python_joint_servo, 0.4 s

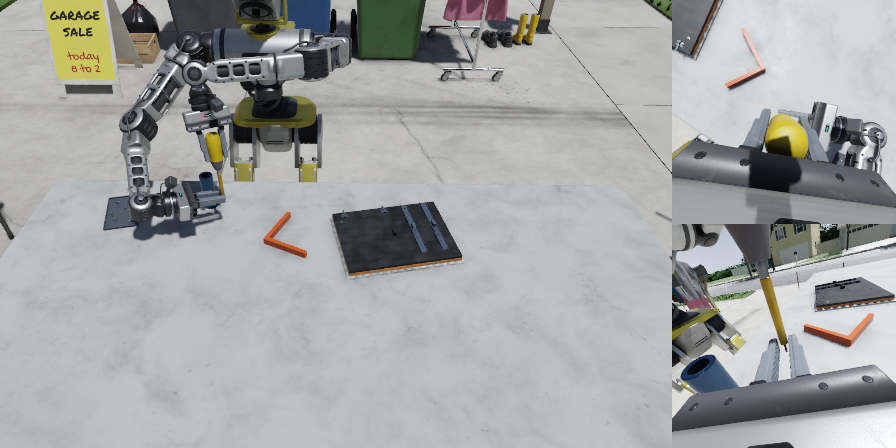R joints 58 30 -70 49 -33 94 -106, 464 -100 98, -42 90 -15, 91 42 0, 14. L joints 107 -8 -94 73 -94 95 -75, 466 -89 239, 34 16 -93, 42 -91 0, 37. Torso joints 355. Base. Camera 1570 227 978, -75 0 -66, -1 100 0
right.servo_j([1.019, 0.515, -1.221, 0.856, -0.581, 1.649, -1.857])
right.gripper.move(0.014)
left.servo_j([1.862, -0.146, -1.634, 1.272, -1.636, 1.660, -1.311])
left.gripper.move(0.037)
torso.move(0.355)
base.move(0.000, 0.000, 0.000)

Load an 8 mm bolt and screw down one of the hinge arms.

right.servo_j([1.038, 0.510, -1.221, 0.791, -0.588, 1.701, -1.870])
left.servo_j([1.882, -0.118, -1.619, 1.290, -1.623, 1.677, -1.324])
left.gripper.move(0.027)
